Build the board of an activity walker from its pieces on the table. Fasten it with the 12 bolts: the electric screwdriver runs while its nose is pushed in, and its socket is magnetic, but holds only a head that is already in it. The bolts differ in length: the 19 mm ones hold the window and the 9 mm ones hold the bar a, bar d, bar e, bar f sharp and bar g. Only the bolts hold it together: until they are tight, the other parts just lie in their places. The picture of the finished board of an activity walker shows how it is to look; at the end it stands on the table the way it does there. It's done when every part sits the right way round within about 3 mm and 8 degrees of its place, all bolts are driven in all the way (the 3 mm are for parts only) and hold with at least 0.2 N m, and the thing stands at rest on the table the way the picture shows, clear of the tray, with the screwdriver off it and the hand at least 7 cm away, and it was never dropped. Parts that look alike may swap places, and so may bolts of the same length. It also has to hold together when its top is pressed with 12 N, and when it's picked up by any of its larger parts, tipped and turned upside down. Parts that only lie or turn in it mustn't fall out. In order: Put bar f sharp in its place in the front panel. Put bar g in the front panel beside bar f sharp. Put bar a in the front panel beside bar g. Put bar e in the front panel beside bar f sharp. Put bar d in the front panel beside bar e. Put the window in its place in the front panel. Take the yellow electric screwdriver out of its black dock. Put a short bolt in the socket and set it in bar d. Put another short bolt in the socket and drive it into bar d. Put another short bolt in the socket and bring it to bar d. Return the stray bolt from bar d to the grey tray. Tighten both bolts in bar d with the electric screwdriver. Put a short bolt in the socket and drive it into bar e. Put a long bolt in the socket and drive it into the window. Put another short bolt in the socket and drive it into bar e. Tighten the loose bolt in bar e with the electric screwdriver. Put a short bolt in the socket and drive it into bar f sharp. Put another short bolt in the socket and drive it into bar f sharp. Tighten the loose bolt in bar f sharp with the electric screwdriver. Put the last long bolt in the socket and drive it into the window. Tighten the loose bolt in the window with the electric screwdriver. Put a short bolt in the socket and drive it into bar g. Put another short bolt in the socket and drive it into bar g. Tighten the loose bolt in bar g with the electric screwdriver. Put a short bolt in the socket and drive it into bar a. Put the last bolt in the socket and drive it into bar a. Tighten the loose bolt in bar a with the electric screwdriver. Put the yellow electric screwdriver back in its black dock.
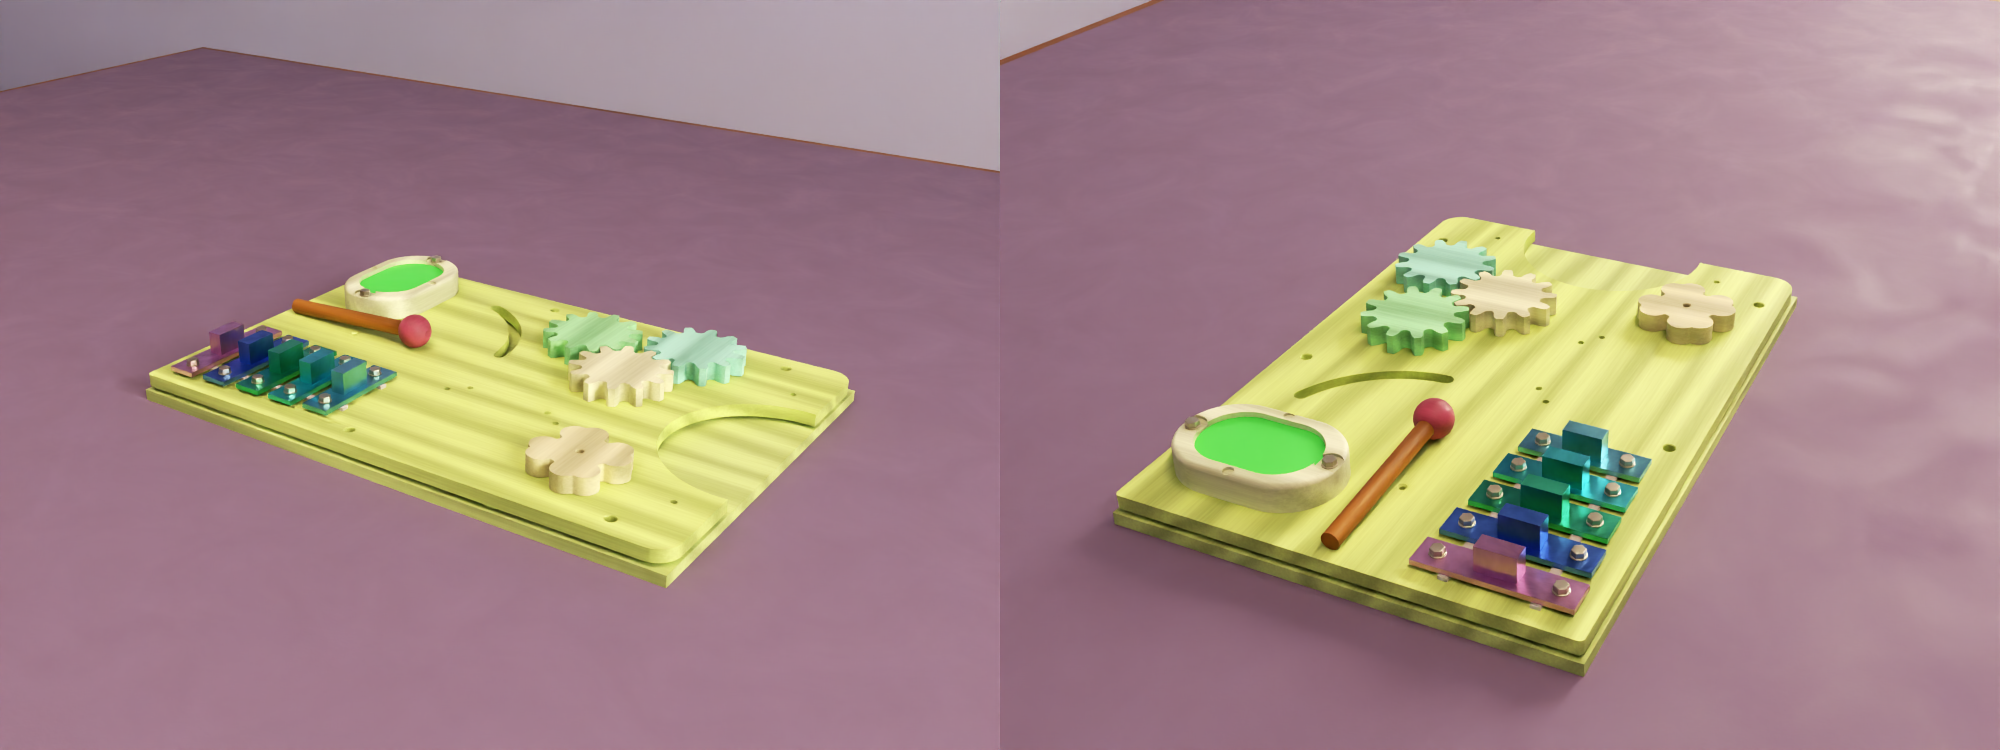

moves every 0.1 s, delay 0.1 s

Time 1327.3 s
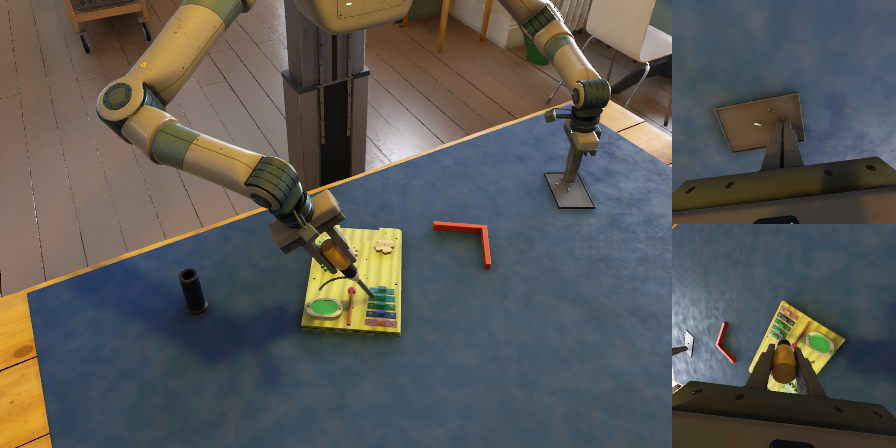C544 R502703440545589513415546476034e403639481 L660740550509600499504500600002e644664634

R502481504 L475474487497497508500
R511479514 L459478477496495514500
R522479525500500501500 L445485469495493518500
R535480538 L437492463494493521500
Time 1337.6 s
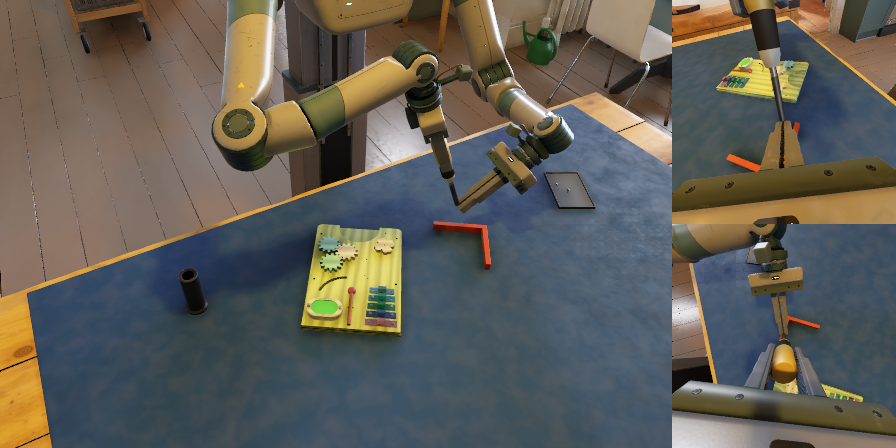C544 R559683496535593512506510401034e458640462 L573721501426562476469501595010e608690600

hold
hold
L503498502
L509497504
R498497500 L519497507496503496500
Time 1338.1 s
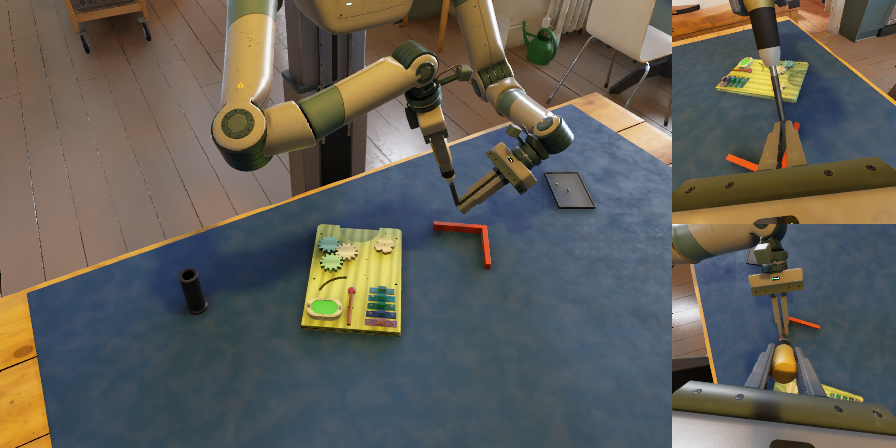C544 R559683496536593512506510401034e457640462 L573721501426562476469501595008e608690600

R495494497 L530497512492508492500
R490493488499500502500 L538499516486514487500
R484494477498500504500 L543502518483519483500
R479497465497500507500 L543505519481522480500
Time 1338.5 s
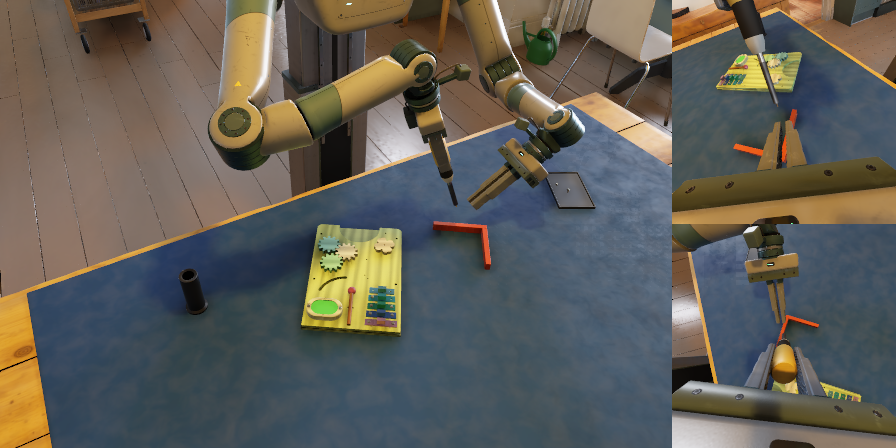C544 R557682494535593511505510401034e456640462 L583721504429567476479512597008e613688603

R474500457497500508500 L543506519480524479500
R472503452497500509500 L542506520481525479500
R471506450497500509500 L542505520482526480500
R471507449496500510500 L541504519483527480500
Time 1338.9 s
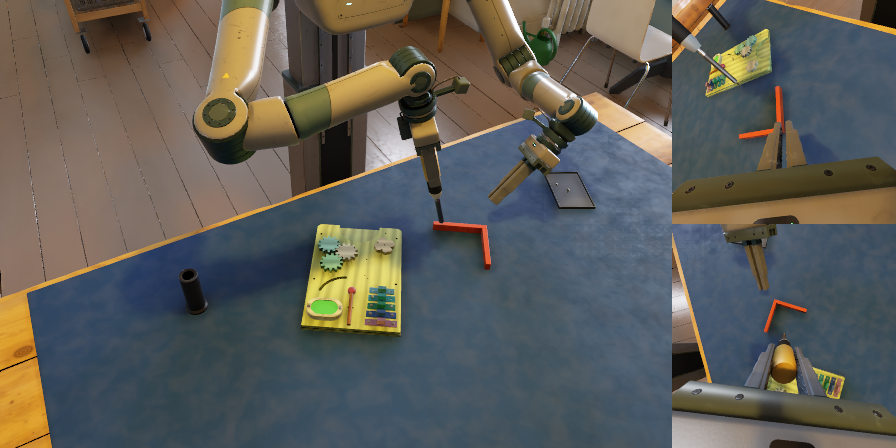C544 R550683480526596509505508400034e451634460 L597723510440577478510535593008e623683608

R471508449496500510500 L541504519484528480500
R471507450496500510500 L541504519485529480500
R471506450496500509500 L540505520486529480500
R470507452496500509500 L540504520488530480500
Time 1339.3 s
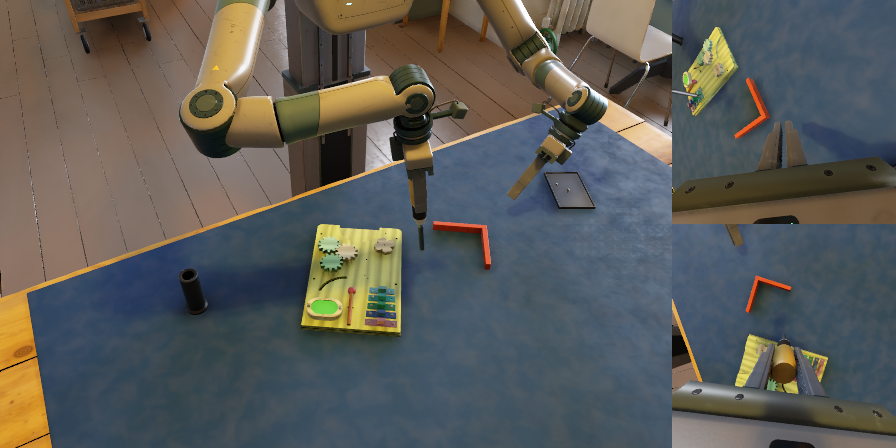C544 R541686463515599505504504400034e447630458 L610725516451585480546544577008e632677613

R471508453496500509500 L541504520489531480500
R474511460497500508500 L541503519490532481500
R479516468497500507500 L542504519491532482500
R486517479 L542504519492532482500
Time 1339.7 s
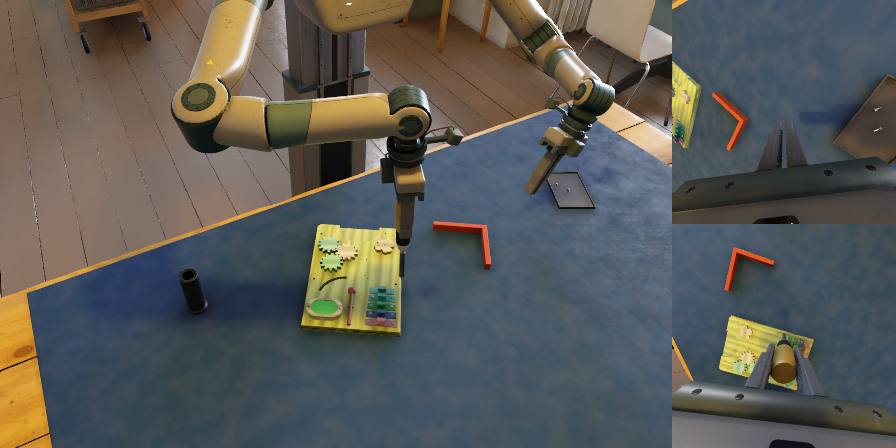C544 R532689449505600502504502400034e444626457 L624727522464592483577539550008e641670618

R492516489 L542503519493532482500
R497511497499500501500 L542503519494533482500
R498507500 L542503519496533482500
R499503501 L542504519497534483500
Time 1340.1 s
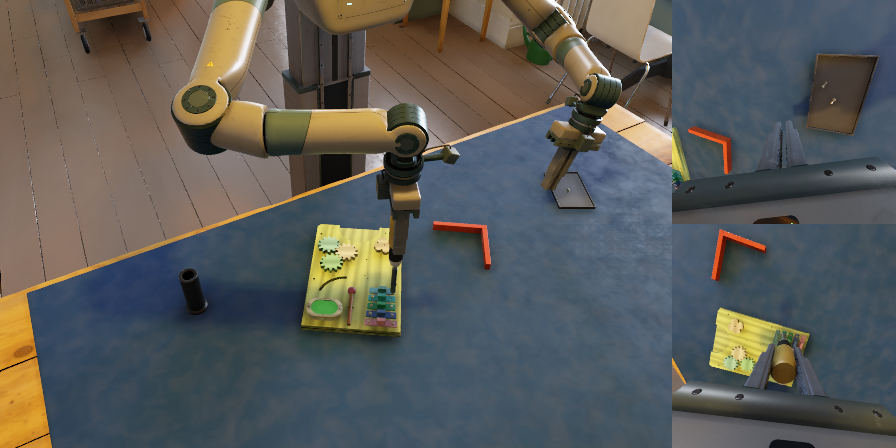C544 R529695445502600500504500400034e443628458 L637728528477596486596524515008e647663622

L541506519499534483500
L538510518500532485500
L533515516500528487500
L523519512500520490500
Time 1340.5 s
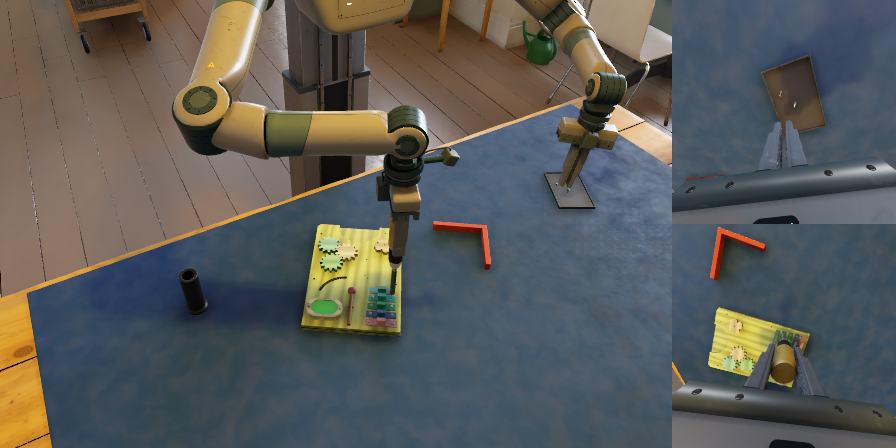C544 R529696445502600500504500400034e444628458 L651731534491599491597507478008e652656624

L513519507
L504515503
L500509501
hold
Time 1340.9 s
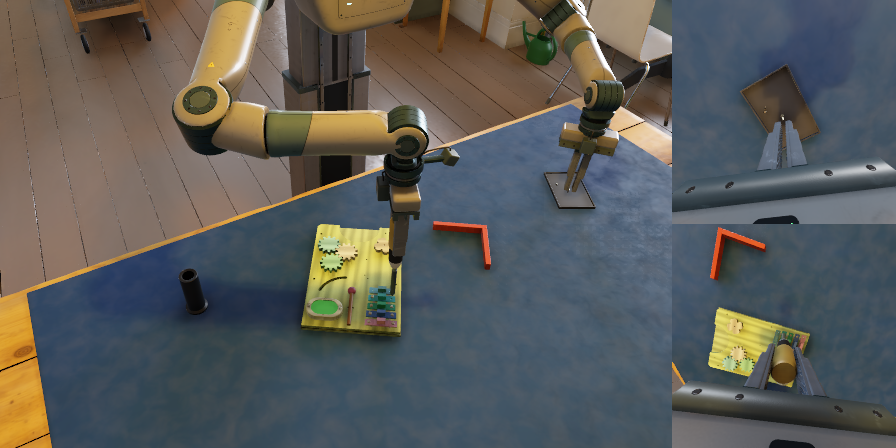C544 R529696445502600500504500400034e444628458 L655737536496600492594500465008e653655625

L499500501
hold
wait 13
L499500501500501500500
R499499500 L499502501
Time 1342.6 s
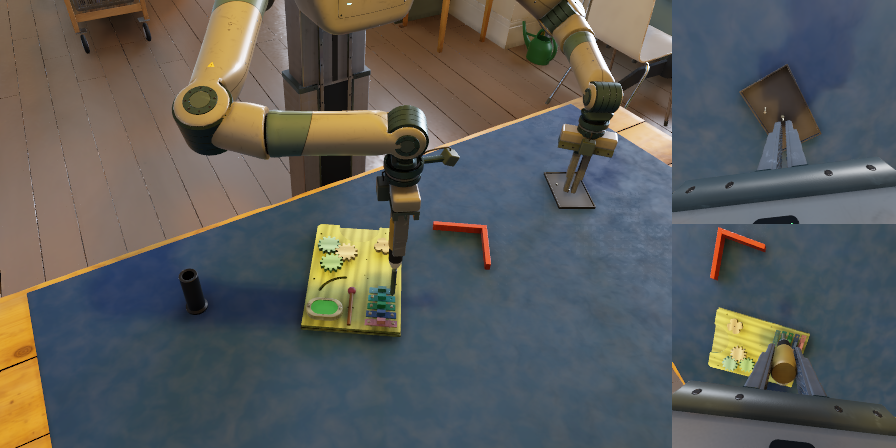C544 R529696445502600500504500400034e444628458 L655737536497600491594500466008e653656626

R499500500 L499504501500502500500
L499505501500501500500
R500500501 L499505501
L499505500
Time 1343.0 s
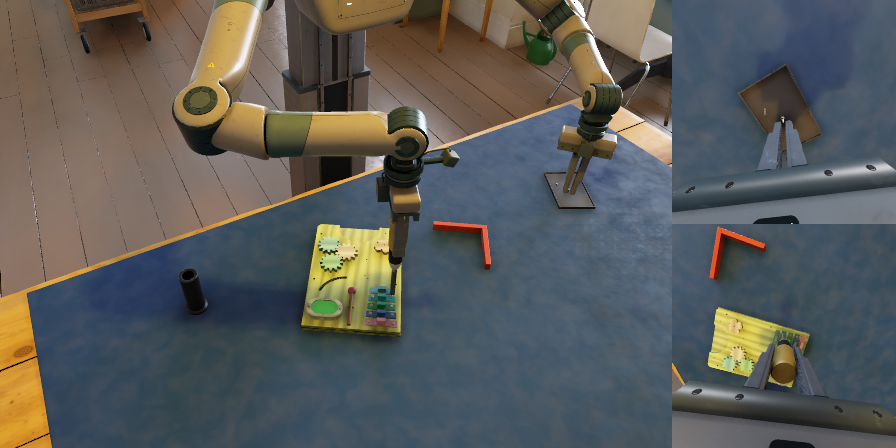C544 R529696444502600500504500400034e444628458 L655739536496600492593500464008e652656625

R500500501
R499500500 L499502501
L499501501
L499502501
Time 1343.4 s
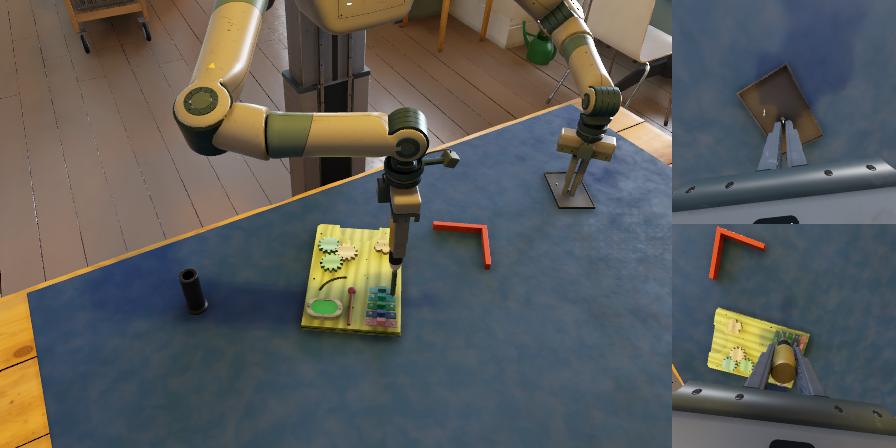C544 R529697444502600500504500400034e444629458 L655740536496600492593500464008e652657625

hold
L500502501
L499499501
hold
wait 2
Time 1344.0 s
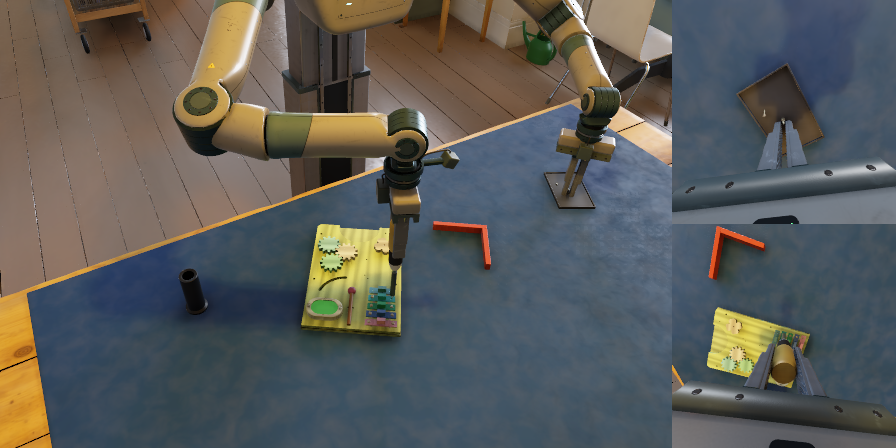C544 R529697444502600500504500400034e444629458 L655741536496600492593500464008e652657625

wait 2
L500499501500500500503
L500499500500500500503
hold
L500499500500500500496
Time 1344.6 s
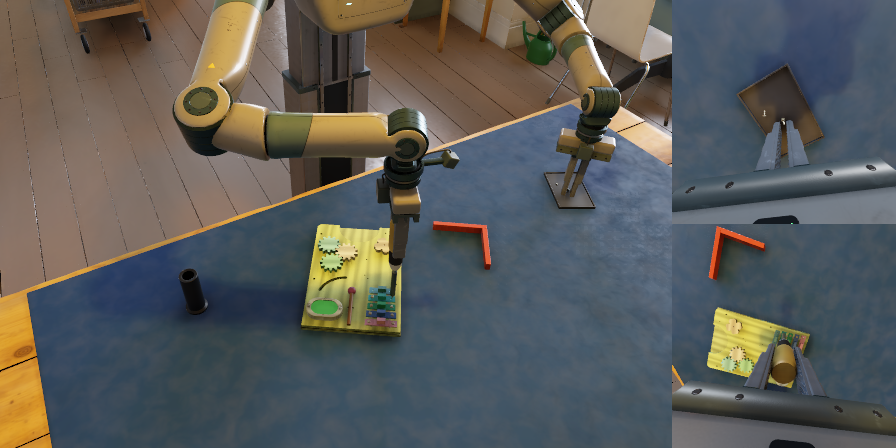C544 R529697444502600500504500400034e444629458 L655741536496600492593500464011e652657625

hold
hold
L499499501500500500495
hold
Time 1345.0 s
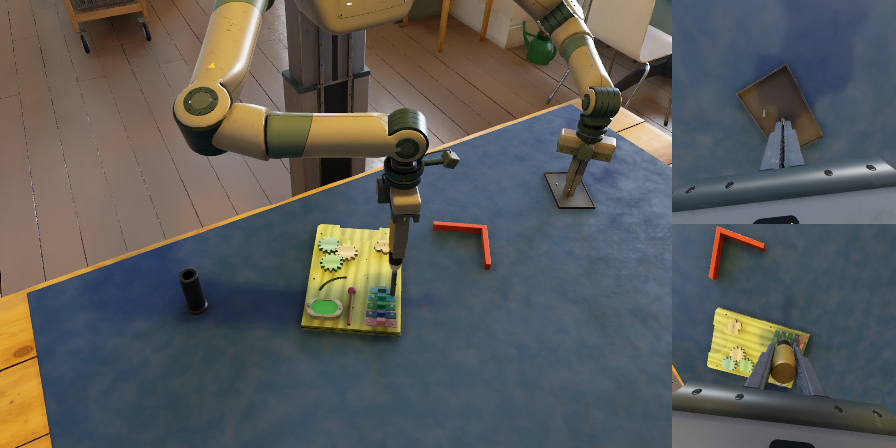C544 R529697444502600500504500400034e444629458 L655741536496600492593501464002e652657625

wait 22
R498499501
R498500501
R498501501
R498501501
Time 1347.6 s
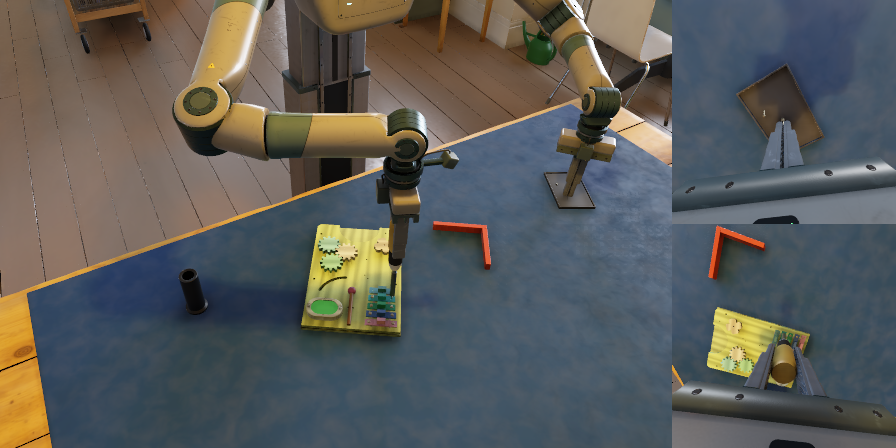C544 R529697444502600500504500400034e444629458 L655741536496600492593501464002e652657625

R499501501
R499501500
hold
R499499501
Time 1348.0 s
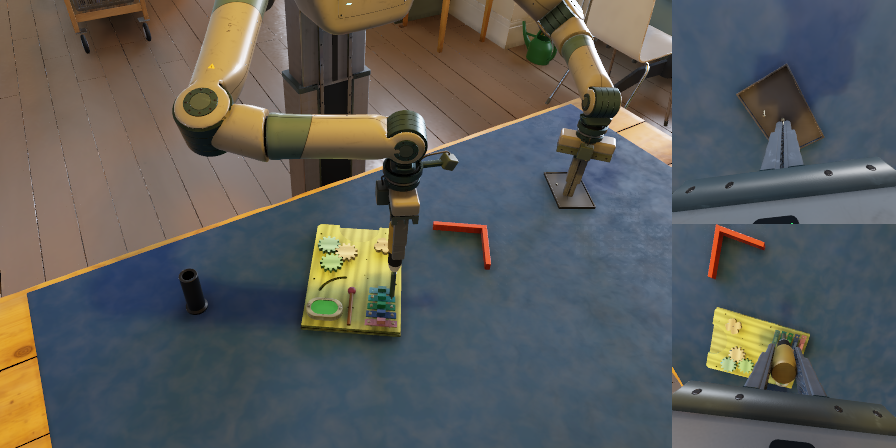C544 R529698444502600500504500400034e443629458 L655741536496600492593501464002e652657625

R499499501
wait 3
R499498501
hold
hold
R499498500
hold
R500498500
R500498501
R499498501
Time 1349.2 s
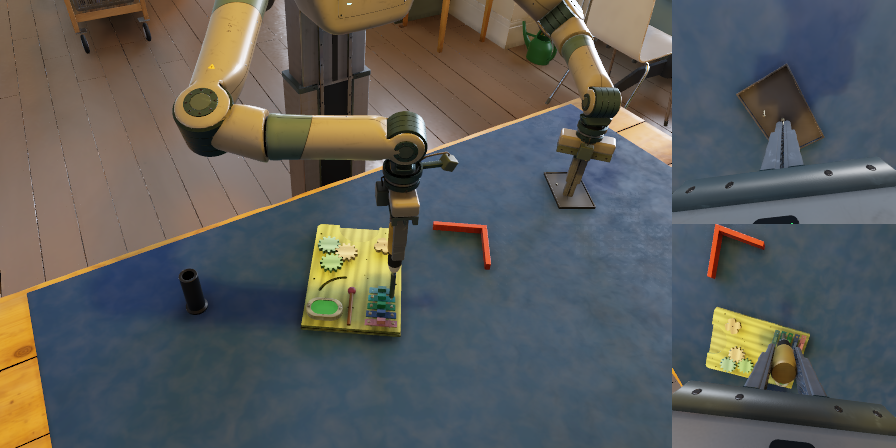C544 R529698444502600500504500400034e443629459 L655741536496600492593501464002e652657625

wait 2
R499499501
R499499502
hold
R499499501
hold
R500499501
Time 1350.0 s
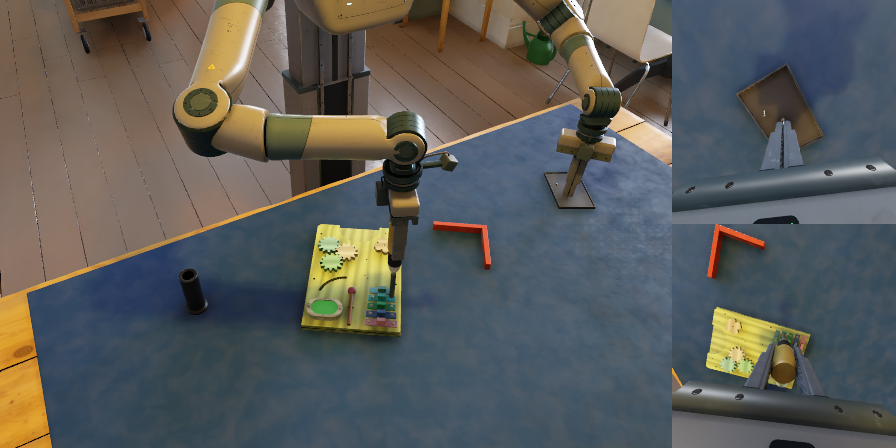C544 R529698444502600500504500400034e443629459 L655741536496600492593501464002e652657625

R500499501
R499500501
hold
R498500501
R499499501
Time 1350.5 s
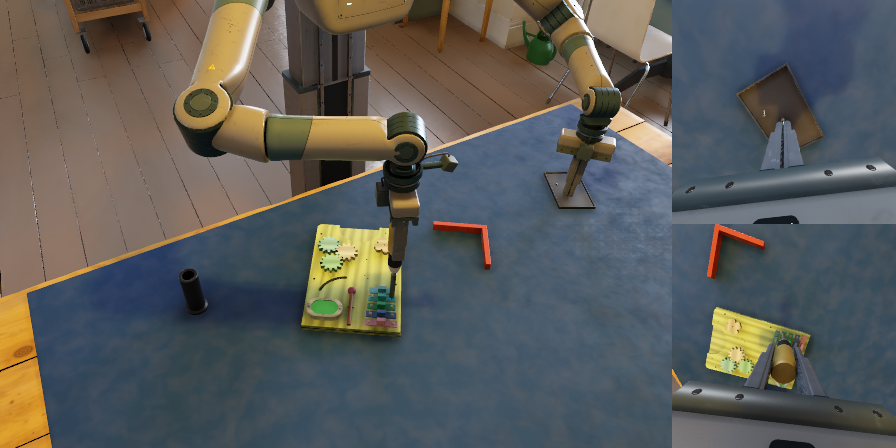C544 R529699444502600500504500400034e443630459 L655741536496600492593501464002e652657625

hold
hold
R499499500
hold
R500499500
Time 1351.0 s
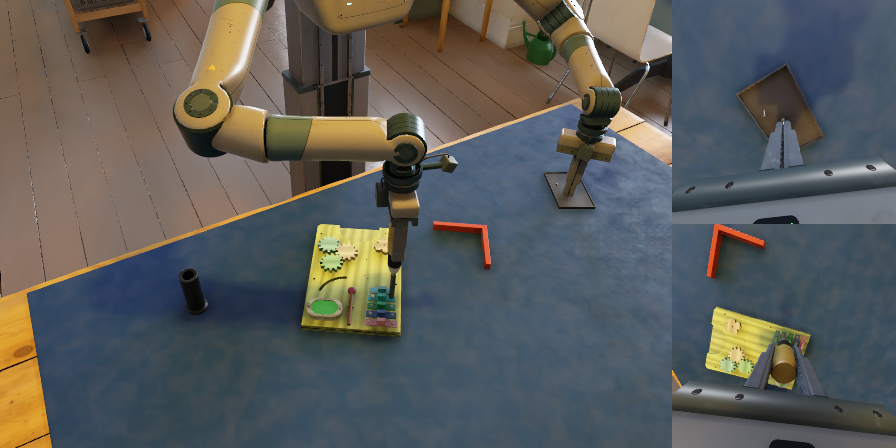C544 R529699444502600500504500400034e443630459 L655741536496600492593501464002e652657625

hold
R500499501
R499499501
hold
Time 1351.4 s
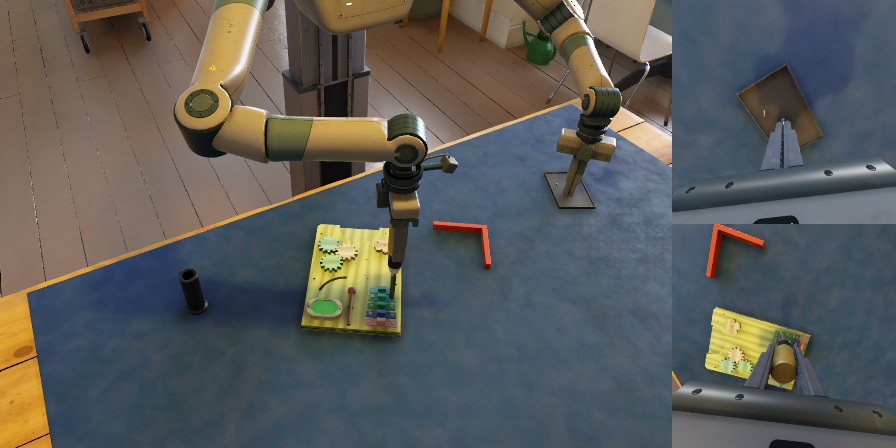C544 R529699444502600500504500400034e444630459 L655741536496600492593501464002e652657625

R499499501
hold
R499500501
hold
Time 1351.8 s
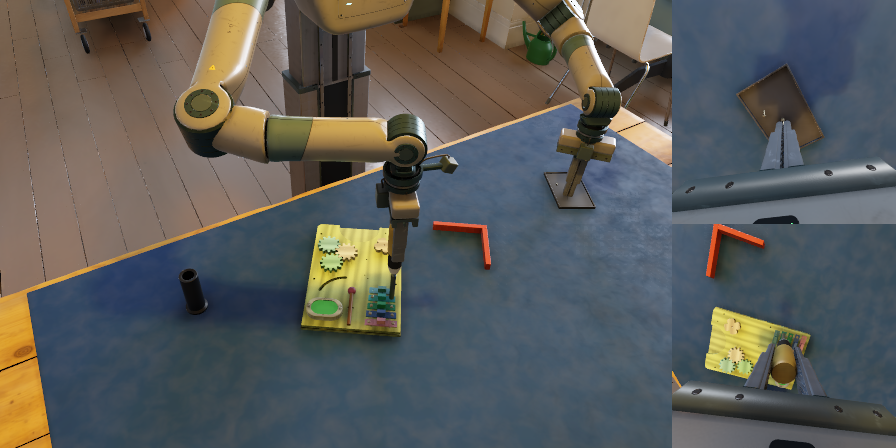C544 R529699444502600500504500400034e444630459 L655741536496600492593501464002e652657625

hold
R499498501
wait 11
R499499501
R499501500
R499504500
R499506500
R499507500
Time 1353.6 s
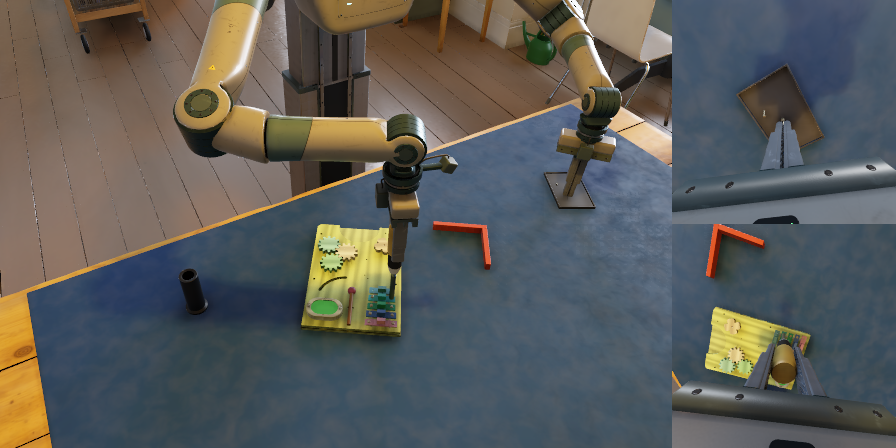C544 R529699444502600500504500400034e444630459 L655741536496600492593501464002e652657625

R499505500
hold
hold
R499504501
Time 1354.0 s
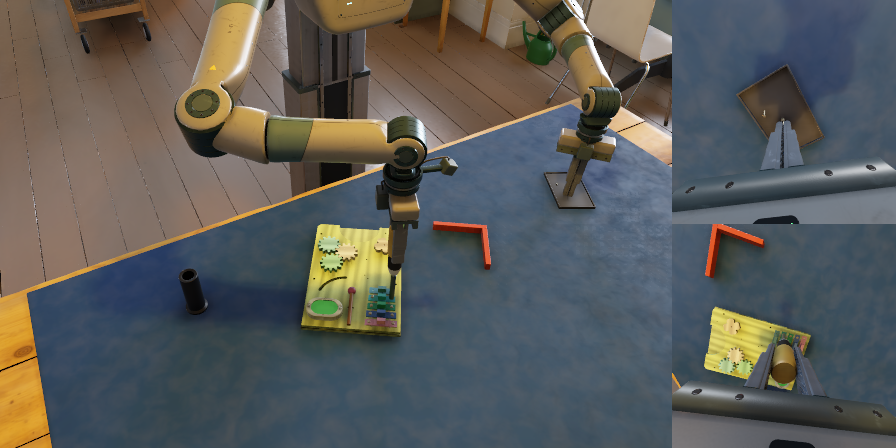C544 R529700444502600500504500400034e444630459 L655741536496600492593501464002e652657625

hold
hold
R499504500
R499504500
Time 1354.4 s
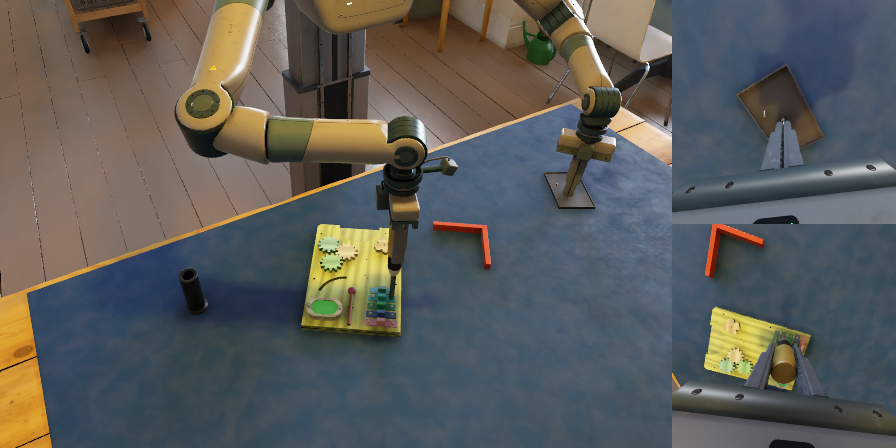C544 R529700444502600500504500400034e444630459 L655741536496600492593501464002e652657625

R499505501
hold
hold
hold
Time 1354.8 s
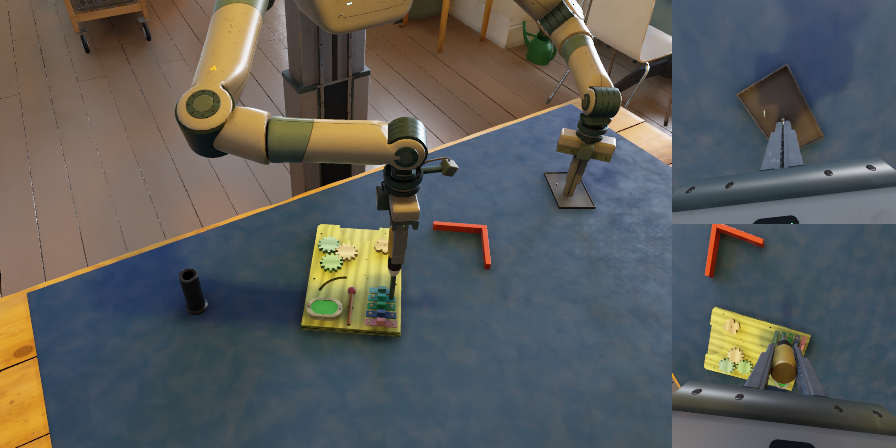C544 R529701444502600500504500400034e444630459 L655741536496600492593501464002e652657625

hold
R499504500
R499505500
hold
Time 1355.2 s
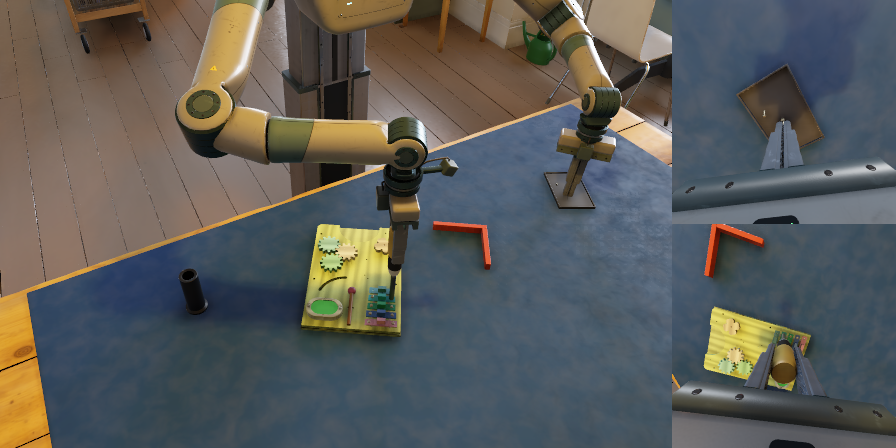C544 R529701444502600500504500400034e444631459 L655741536496600492593501464002e652657625

hold
R499504501
hold
hold
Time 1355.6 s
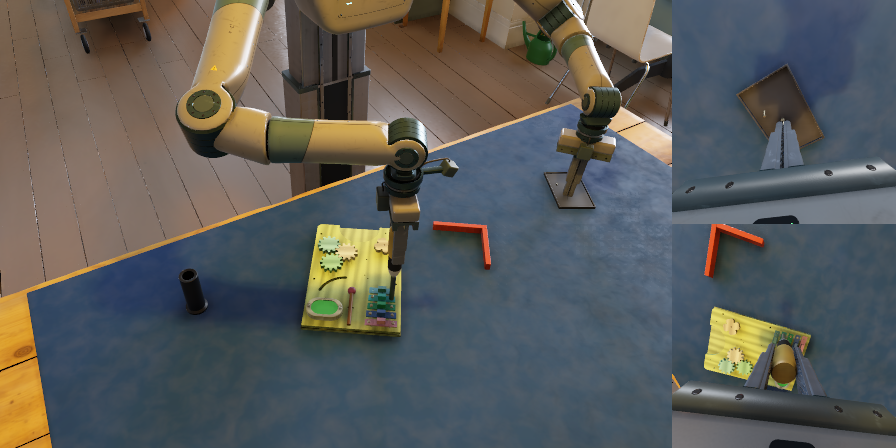C544 R529701444502600500504500400034e444631459 L655741536496600492593501464002e652657625

R499504501
hold
R499505501
hold
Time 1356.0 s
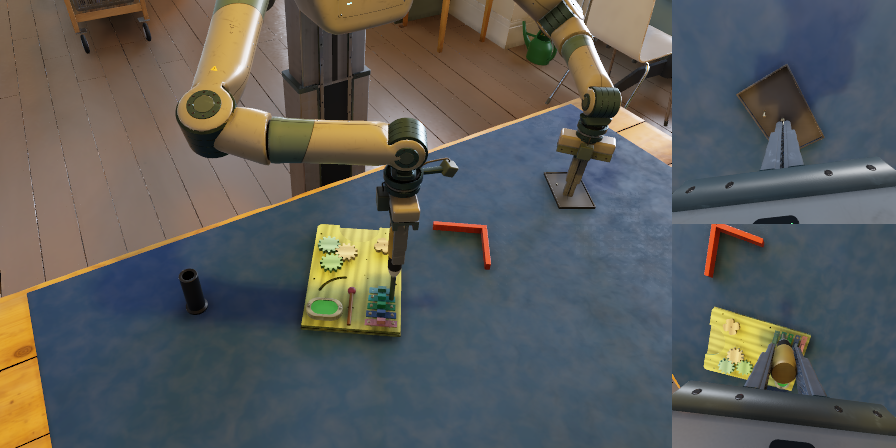C544 R529701444502600500504500400034e444631459 L655741536496600492593501464002e652657625

hold
hold
hold
hold
